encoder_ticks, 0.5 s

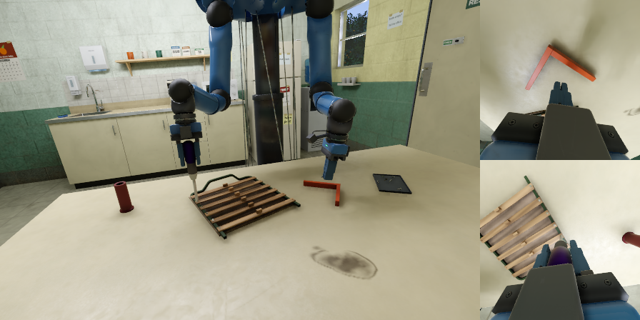R joints 15 12 96 4 -97 -25, 531 -321 173, 19 2 -98, 18 -98 1, 39. L joints -6 10 81 9 -90 96, 492 139 72, 1 -15 -99, 100 0 1, 2. Torso joints 774. Base. Camera 1224 -130 412, -94 -4 -33, -2 100 -8
2222,2179,3143,2094,943,1768,39,1980,2157,2969,2148,1028,3141,2,774,0,0,2048

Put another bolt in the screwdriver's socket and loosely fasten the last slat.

2223,2179,3147,2096,940,1768,29,1981,2156,2969,2148,1027,3141,0,774,0,0,2048
